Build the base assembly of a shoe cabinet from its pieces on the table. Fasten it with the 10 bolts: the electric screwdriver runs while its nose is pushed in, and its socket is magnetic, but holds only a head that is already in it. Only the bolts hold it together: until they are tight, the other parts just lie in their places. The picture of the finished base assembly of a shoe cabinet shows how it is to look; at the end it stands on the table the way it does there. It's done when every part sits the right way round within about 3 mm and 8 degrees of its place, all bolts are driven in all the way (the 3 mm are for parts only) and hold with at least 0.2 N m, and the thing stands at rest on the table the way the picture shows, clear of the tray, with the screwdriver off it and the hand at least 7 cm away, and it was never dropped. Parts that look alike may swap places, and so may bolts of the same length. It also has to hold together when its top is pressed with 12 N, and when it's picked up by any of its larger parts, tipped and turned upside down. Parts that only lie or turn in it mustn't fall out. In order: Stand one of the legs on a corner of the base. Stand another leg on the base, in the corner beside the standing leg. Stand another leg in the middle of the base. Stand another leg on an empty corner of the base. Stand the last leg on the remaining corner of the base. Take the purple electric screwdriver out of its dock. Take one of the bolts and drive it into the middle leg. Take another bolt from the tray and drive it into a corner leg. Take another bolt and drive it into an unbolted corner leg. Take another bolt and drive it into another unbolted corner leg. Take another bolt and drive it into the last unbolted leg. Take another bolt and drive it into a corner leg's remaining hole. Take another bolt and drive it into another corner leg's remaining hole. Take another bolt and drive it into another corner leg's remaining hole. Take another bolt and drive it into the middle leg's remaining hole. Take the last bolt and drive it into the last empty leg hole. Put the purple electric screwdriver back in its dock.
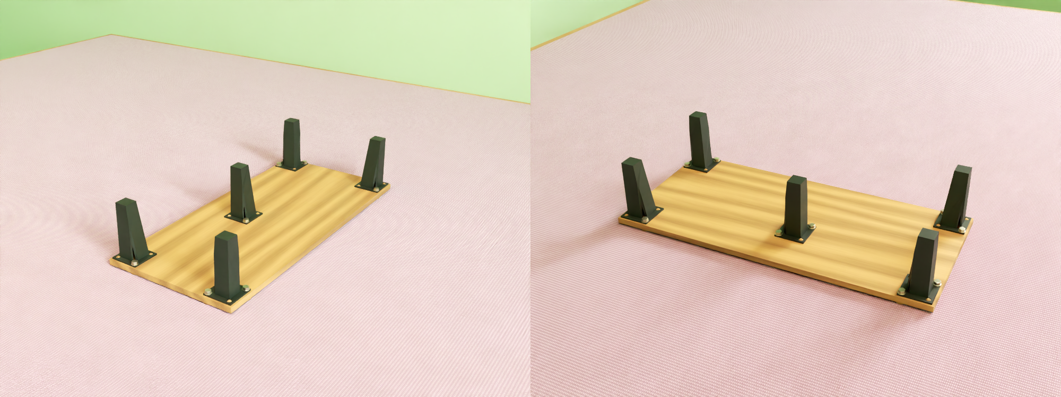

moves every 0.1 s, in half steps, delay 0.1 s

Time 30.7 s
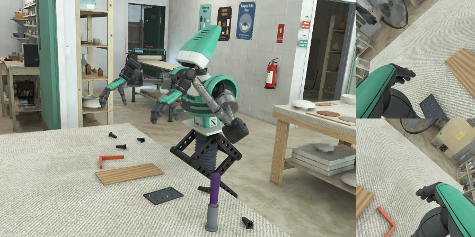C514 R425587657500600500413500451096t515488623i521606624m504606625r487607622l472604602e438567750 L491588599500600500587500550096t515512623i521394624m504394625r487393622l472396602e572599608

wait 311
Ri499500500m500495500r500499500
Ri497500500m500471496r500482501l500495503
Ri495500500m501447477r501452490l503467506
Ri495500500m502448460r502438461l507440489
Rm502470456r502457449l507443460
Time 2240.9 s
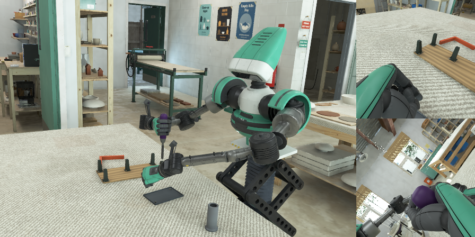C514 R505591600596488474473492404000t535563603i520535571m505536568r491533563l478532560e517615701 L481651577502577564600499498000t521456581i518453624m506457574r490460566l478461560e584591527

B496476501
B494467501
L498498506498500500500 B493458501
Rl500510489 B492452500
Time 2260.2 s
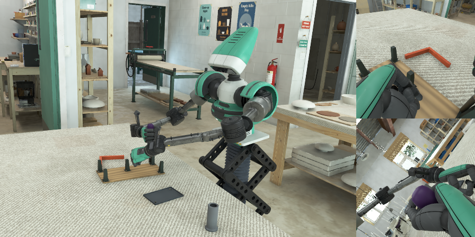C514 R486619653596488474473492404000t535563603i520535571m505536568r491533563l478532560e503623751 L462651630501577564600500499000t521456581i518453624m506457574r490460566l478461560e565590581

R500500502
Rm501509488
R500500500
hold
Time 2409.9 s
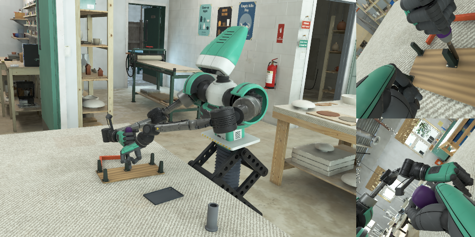C514 R462618636599488500499492400000t535563603i520535571m505536568r491533563l478532560e477616714 L454647601500600499596500473000t521456581i518452624m506457574r490460566l478461560e550575558

R500498502
hold
hold
R500498498
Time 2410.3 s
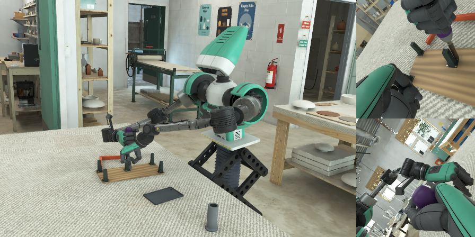C514 R462618636599488500499492400000t535563603i520535571m505536568r491533563l478532560e477616714 L454647601500600499596500473000t521456581i518452624m506457574r490460566l478461560e550575558

R502498496
hold
R502500500r498511492
R502500504l500510490
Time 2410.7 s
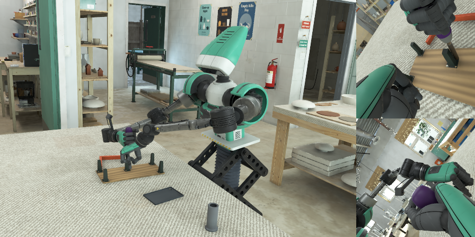C514 R462618635599488500499492400000t535563603i520535571m505536568r491533563l478532559e477616714 L454647602500600499596500473000t521456581i518452624m506457574r490460566l478461560e550575558

R500498504
R498496502
R498496500
R498498498i502510484
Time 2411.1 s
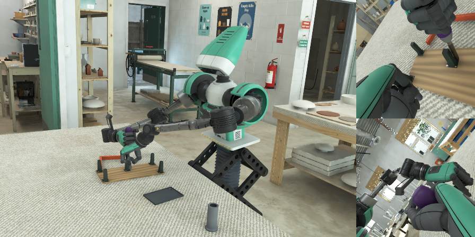C514 R462618636599488500499492400000t535563603i520535571m505536568r490533563l478532560e477616714 L454647601500600499596500473000t521456581i518452624m506457574r490460566l478461560e550575558

R502500498m501509488
hold
Rr499512493
R502498502l500510489
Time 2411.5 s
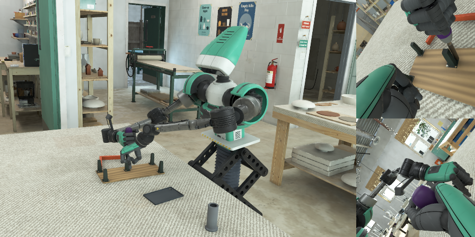C514 R462619635599488500499492400000t535563603i520535571m505536568r490533563l478532560e477616714 L454647602500600499596500473000t521456581i518452624m506457574r490460566l478461560e550575558

hold
R500496502
R498496500
Rm501509489
R500500498
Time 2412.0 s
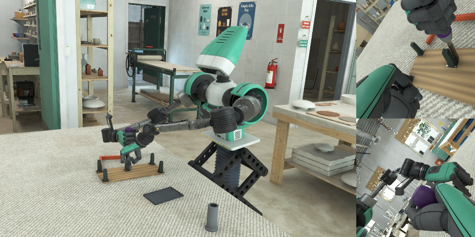C514 R462618636599488500499492400000t535563603i520535571m505536568r491533563l478532560e477616714 L454647601500600499596500473000t521456581i518452624m506457574r490460566l478461560e550575558

R502500500
Rr499511492
R502500502
hold
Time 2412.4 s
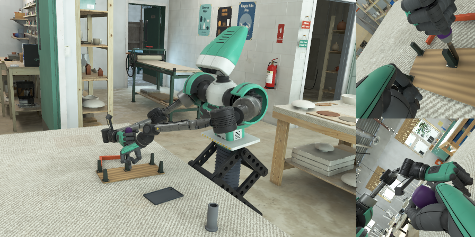C514 R462619636599488500499492400000t535563603i520535571m505536568r491533563l478532559e477617714 L454647602500600499596500473000t521456581i518452624m506457574r490460566l478461560e550575558

R500502500
hold
hold
hold
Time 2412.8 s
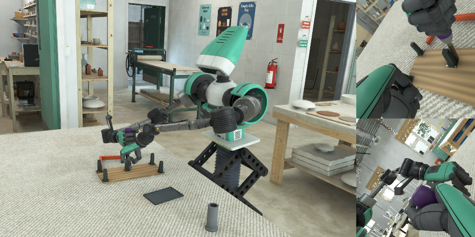C514 R462619636599488500499492400000t535563603i520535571m505536568r491533563l479532560e477617713 L454647602500600499596500473000t521456581i518452624m506457574r490460566l478461560e550575558

hold
hold
hold
hold
hold
Rl501511489
hold
hold
hold
hold
Rl499510489
hold
hold
hold
hold
hold
hold
hold
Ri502510483
hold
hold
Rm502509489
hold
hold
hold
hold
hold
hold
hold
Rm501509489
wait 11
Ri501510484
hold
hold
hold
hold
hold
hold
hold
hold
Rl500510490
hold
Ri502510484
hold
Rm501510490
hold
hold
hold
hold
hold
hold
hold
Rm500509489
Ri502510483
hold
Rm501509489
hold
hold
hold
hold
hold
Rl499510489
Rm502509489
R500502500
R500504502
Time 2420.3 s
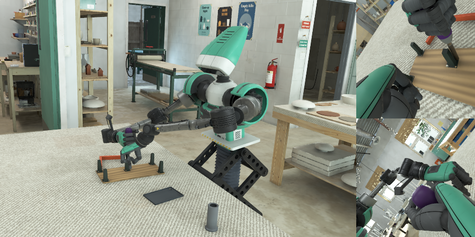C514 R462619636599488500499492400000t535563603i520535571m506536568r491533563l478532560e477616713 L454647602500600499596500473000t521456581i518452624m506457574r490460566l478461560e550575558

R502506502l500510489
R500510500
R500510500
R500510500
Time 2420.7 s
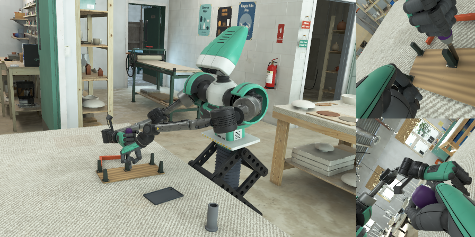C514 R462620636599488500499492400000t536563603i520535571m506536568r491533563l478532560e477617713 L454647602500600499596500473000t521456581i518452624m506457574r490460566l478461560e550575558

hold
R498508498
R498508498
hold
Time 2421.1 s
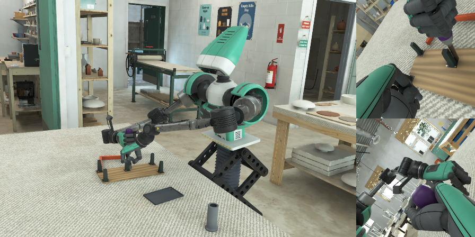C514 R462620636599489500499492400000t536563603i520535571m506536568r491533563l478532560e477617713 L454647602500600499596500473000t521456581i518452624m506457574r490460566l478461560e550575558

R498510500
R498510500
R498512500m501509488
R498512500
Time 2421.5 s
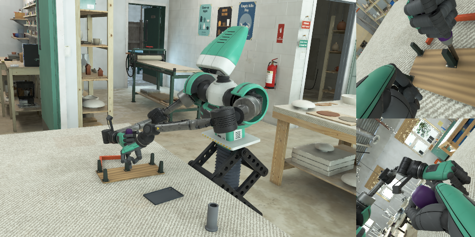C514 R463621636599489500499492400000t536563603i520535571m506536568r491533563l478532560e477617713 L454647602500600499596500473000t521456581i518452624m506457574r490460566l478461560e550575558

Rl501510489
R498512500l500510489
R498514500
hold
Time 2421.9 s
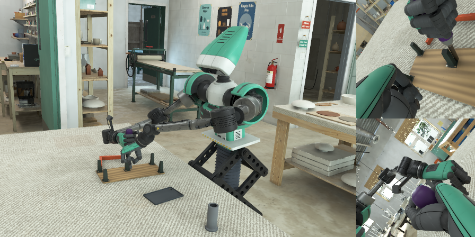C514 R463621636599489500499492400000t536563603i520535571m506536568r491533563l478532560e477617713 L454647602500600499596500473000t521456581i518452624m506457574r490460566l478461560e550575558

R496514500m500509489
R496516500
Ri501510484
hold
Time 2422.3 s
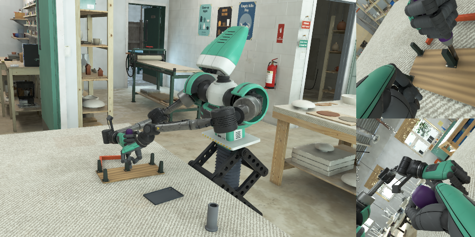C514 R463621636599490500499492400000t536563603i520535571m505536568r491533563l478532560e477617713 L454647602500600499596500473000t521456581i518452624m506457574r490460566l478461560e550575558

hold
Rl500510490
Rm501509489
hold
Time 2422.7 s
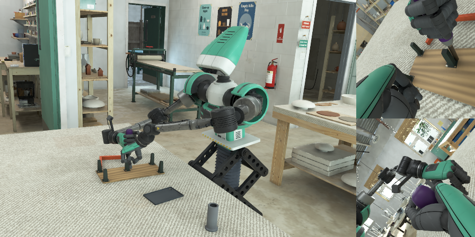C514 R463621636599490500499492400000t536563603i520535571m505536568r491533563l478532560e477617713 L454647602500600499596500473000t521456581i518452624m506457574r490460566l478461560e550575558

hold
hold
hold
hold
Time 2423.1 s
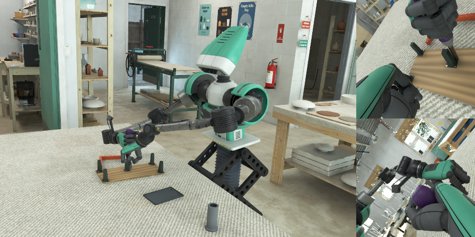C514 R463621636599490500499492400000t536563603i520535571m505536568r491533563l478532560e477617713 L454647602500600499596500473000t521456581i518452624m506457574r490460566l478461560e550575558

hold
hold
Rl500509490
R496510500
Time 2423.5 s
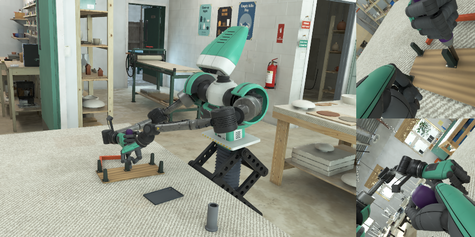C514 R463621636599490500500492400000t536563603i520535571m505536568r491533563l478532560e477617713 L454647602500600499596500473000t521456581i518452624m506457574r490460566l478461560e550575558

R496506500
R498500500
R498494500
R498494500
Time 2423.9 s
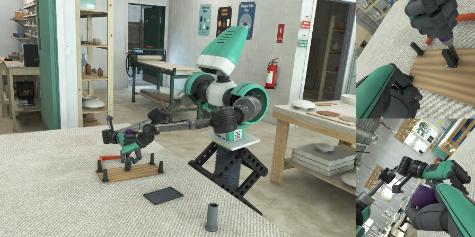C514 R463621636599489500499492400000t535563603i519535571m505536568r491533563l478532560e477617713 L454647602500600499596500473000t521456581i518452624m506457574r490460566l478461560e550575558

hold
hold
hold
hold
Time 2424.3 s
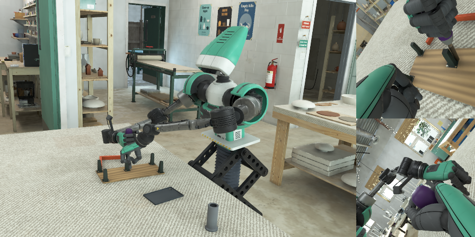C514 R462620635599488500499492400000t535563603i519535571m505536568r491533563l478532560e477617713 L454647602500600499596500473000t521456581i518452624m506457574r490460566l478461560e550575558

hold
Ri502510483
Rm502509489
hold
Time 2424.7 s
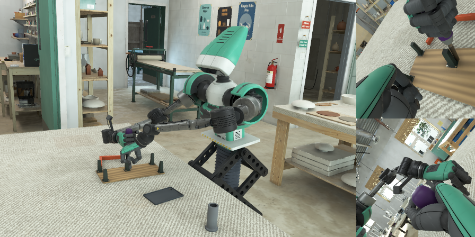C514 R462620635599488500499492400000t535563603i520535571m505536568r491533563l478532560e477617713 L454647602500600499596500473000t521456581i518452624m506457574r490460566l478461560e550575558

Rl500508490
hold
hold
hold
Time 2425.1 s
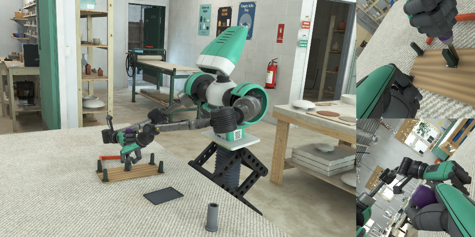C514 R462620635599488500499492400000t535563603i520535571m506536568r491533563l478532560e477617713 L454647602500600499596500473000t521456581i518452624m506457574r490460566l478461560e550575558

hold
Rm501510490
hold
hold
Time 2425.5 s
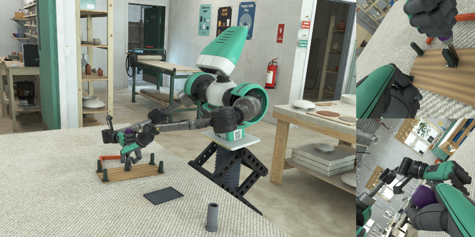C514 R462620635599488500499492400000t535563603i520535571m506536568r491533563l478532560e477617713 L454647602500600499596500473000t521456581i518452624m506457574r490460566l478461560e550575558

hold
R504502504496500504500
R510504510492500508500m501509489
R517506517488500512500
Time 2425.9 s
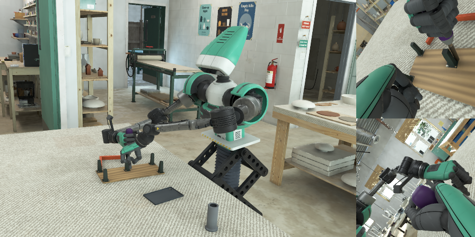C514 R463620636600490500500491400000t535563603i520535571m506536568r491533563l478532560e477617714 L454647602500600499596500473000t521456581i518452624m506457574r490460566l478461560e550575558

R521508521486500514500
R523510523485500517500
R523510521485500517500
R523512521487500516500
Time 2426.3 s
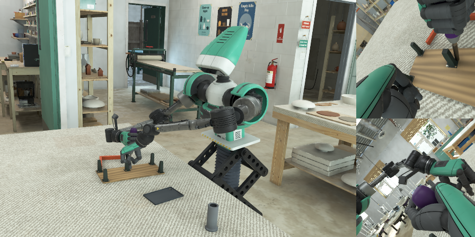C514 R468623641600502501501480402000t535563603i520535571m506536568r491533563l478532560e480620720 L454647602500600499596500473000t521456581i518452624m506457574r490460566l478461560e550575558

R523514521487500518500e507504530
R523514521485500519500
R521514521485500517500
R514500514490500512500r498512493
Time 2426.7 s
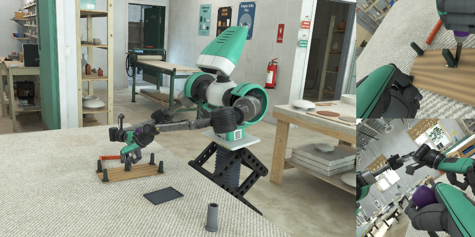C514 R473626645599514500504470405000t535563603i520535571m506536568r491533563l478532560e482621726 L454647601500600499596500473000t521456581i518452624m506457574r490460566l478461560e550575558

R506480504498500504500l501509490
R494458492506500494500
R481444485514500486500
R475440481517500481500
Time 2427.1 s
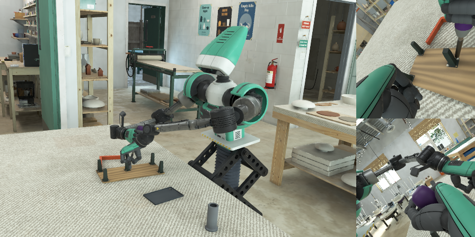C514 R473621645599512500504472404000t535563603i520535571m505536568r490533563l478532560e481621727 L454647602500600499596500473000t521456581i518452624m506457574r490460566l478461560e550575558

R473440479517500479500
R475442479517502479500e482480487
R475442479517502479500
R479450483515500483500r499511492
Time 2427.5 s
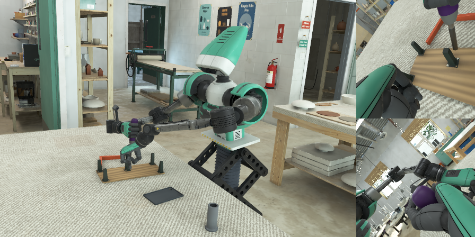C514 R467609640600497500500484401000t535563603i520535571m505536568r490533563l478532560e478617724 L454647601500600499596500473000t521456581i518452624m506457574r490460566l478461560e550575558

R486464486512500488500
R492478492506500492500
hold
hold
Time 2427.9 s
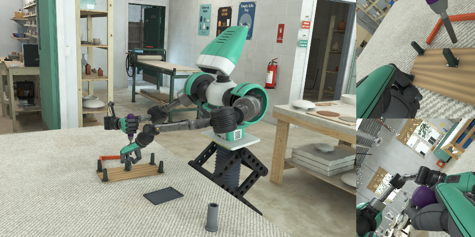C514 R464602638599487500499491400000t535563603i520535571m505536568r491533563l478532560e476615721 L454647601500600499596500473000t521456581i518452624m506457574r490460566l478461560e550575558

hold
hold
Ri502510484
hold
hold
hold
hold
Rm501509488
hold
R500498500
hold
hold
hold
hold
Rm501509489
Rl500508490
hold
Rr499511492
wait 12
Rr499512493
Rl501509490
Ri501510483
hold
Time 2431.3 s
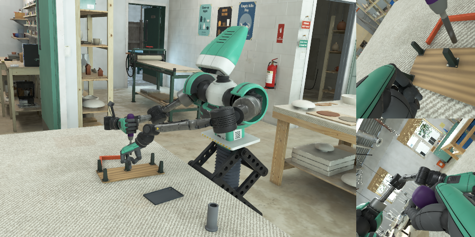C514 R464602638599487500499491400000t535563603i520535571m506536568r490533563l478532560e476615721 L454647602500600499596500473000t521456581i518452624m506457574r490460566l478461560e550575558

hold
hold
hold
Rr499511492
hold
hold
hold
hold
hold
hold
Ri502510484
hold
hold
hold
hold
hold
hold
Rl500508490
hold
hold
hold
hold
hold
hold
hold
hold
hold
hold
hold
Rm502510490r498511492
hold
Rl501509490
hold
Rm501509489
Ri502510483
hold
hold
hold
Rr499512493
hold
hold
hold
hold
hold
Rr499511492
Rl500508490
hold
hold
hold
hold
hold
hold
hold
hold
Rm501509488
hold
hold
hold
hold
hold
Rl501509490
Rm501509489
hold
hold
hold
hold
hold
hold
hold
hold
hold
hold
hold
hold
hold
Rl500508490
hold
hold
hold
Ri501510484
hold
hold
hold
hold
hold
hold
hold
hold
Rl501509490
Ri502510484
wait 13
Rl500508490
hold
R504494500500500504500 L500502496500506500500
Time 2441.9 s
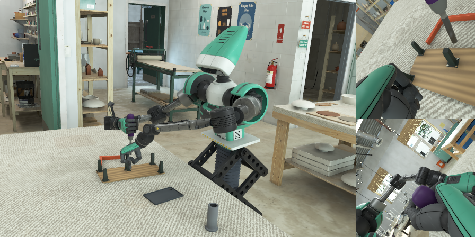C514 R464602638599487500499491400000t535563603i520535571m505536568r491533563l478532560e476615721 L454647602500600499596500473000t521456581i518452624m506457574r490460566l478461560e550575558

R508486502500498506500 L498506488500512500500
R526500503497496518500 L493514474500524500500
R550524506491492532500m501510490 L489520460500538500500
R568544506487488544500 L486526452500546500500
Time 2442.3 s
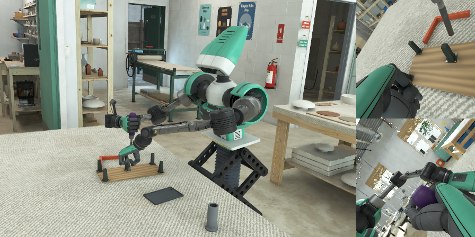C514 R469604639600499503503489401000t535563603i520535571m505536568r491533563l478532560e476615723 L452650597501600499590499457000t521456581i518452624m506457574r490460566l478461560e550578559

R574550506484486549500e507506524 L484528450500550500500
R576550505480486549500 L486528454500552500500
R576550507478486549500i502510483 L487526456500550500500
R578548507476486549500 L489520464500540502500
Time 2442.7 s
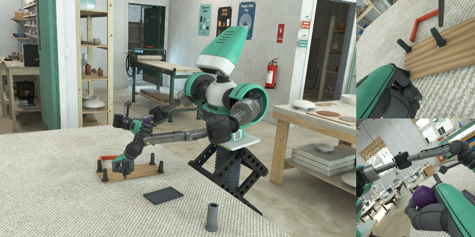C514 R485616640594533511518479404000t535563603i520535571m505536568r491533563l478532560e478617728 L449656587501600500570499428000t521456581i518452624m506457574r490460566l478461560e545588564

R580552509474488547500 L493514474500528502500
R580552509471488545500 L498508486498516500500
R578550509469486545500m502509489e519510533
R574548510469486541500l501509490
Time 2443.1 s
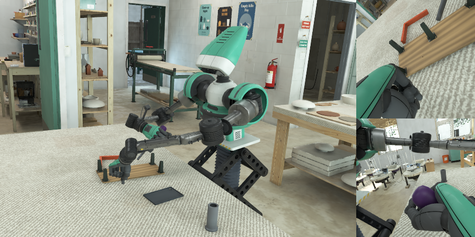C514 R499627641579560510533471410000t535563603i520535571m505536568r491533563l478532560e482620732 L448658584501600500559499419000t521456581i518452624m506457574r490460566l478461560e541590569

R570548512471488537500
R556538512475492529500m501509489
R536522509483494519500r498511492
R518510505490498510500
